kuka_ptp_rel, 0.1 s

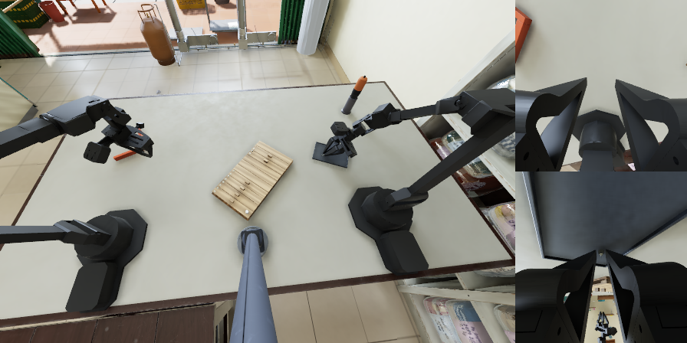R joints 1 7 134 48 53 51, 333 -344 20, -5 59 -81, -100 -9 0, 11. L joints 28 -14 120 0 74 -1, 302 342 149, 1 0 -100, -48 -88 -1, 34. Head -6 60. Camera -94 -7 652, 50 -5 -87, -10 -100 0

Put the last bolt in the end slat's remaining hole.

R: PTP_REL {A1 0.00, A2 0.15, A3 0.04, A4 0.24, A5 -0.13, A6 -0.39}
R: GRIP(11.2)
L: GRIP(33.4)
